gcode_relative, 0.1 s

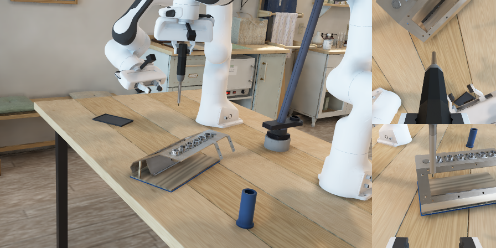R 442 -241 208, -23 88 -41, 97 25 0, 46. L 409 -116 373, -1 -2 -100, 95 -32 -1, 28. Camera 1229 1118 595, -54 -78 -31, -83 55 8

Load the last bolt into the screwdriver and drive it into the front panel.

T1 G91 G1 X7.8 Y-2.8 Z18.0 A-6.6 B-1.8 C0.6 S80.0
T2 G91 G1 X-2.6 Y23.1 Z-5.7 A-0.3 B0.1 C0.3 S0.0
